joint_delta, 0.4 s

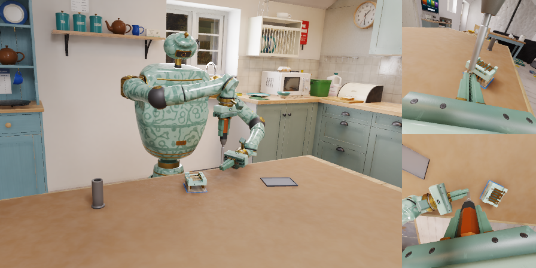R joints 97 2 -76 78 133 -132 104, 493 35 238, -3 -2 -100, 33 -94 1, 29. L joints 44 43 -65 98 140 -24 97, 493 44 79, 31 -93 -21, -95 -32 0, 3. Torso joints 276. Base. Camera 1618 -724 549, -84 49 -23, 49 87 4

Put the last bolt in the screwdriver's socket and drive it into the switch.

R497500500501497502499490 L500500500500500500500501
